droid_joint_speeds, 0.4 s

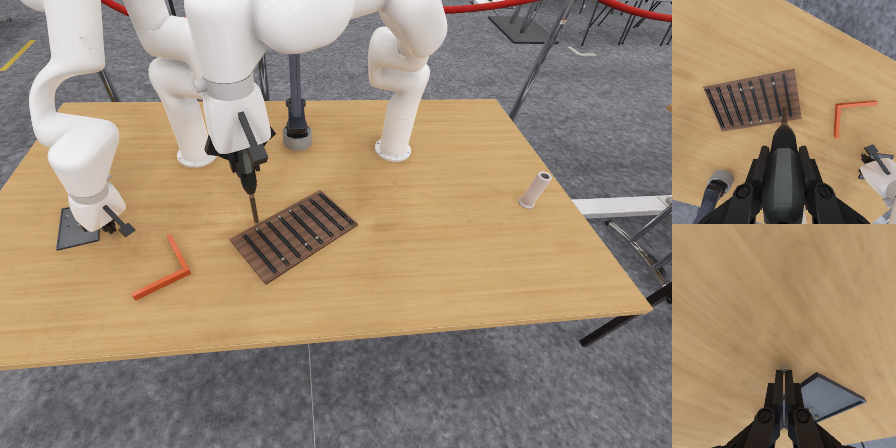R joints -16 6 -8 148 -26 33 -53, 375 -504 794, -16 -20 -97, 78 -62 0, 2. L joints 24 32 37 64 -18 90 80, 472 -110 1073, -1 1 -100, 40 -92 -1, 30. Camera 1005 -18 1514, -63 11 -77, 11 99 6

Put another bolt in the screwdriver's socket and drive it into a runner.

[0.03, -0.32, 0.07, 0.05, 0.53, 0.18, -0.43, 1.00, 0.07, -0.01, -0.11, -0.06, 0.06, 0.03, 0.54, 1.00]
